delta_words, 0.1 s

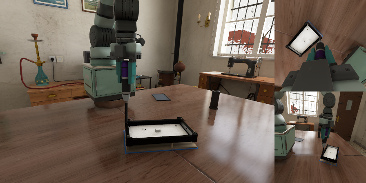R -38 95 500, 0 100 0, -90 0 43, 32. Camera 307, 0 27 96, 100 -2 0

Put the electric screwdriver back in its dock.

R left 1 down 3 away 1 tipaway 0 close 10
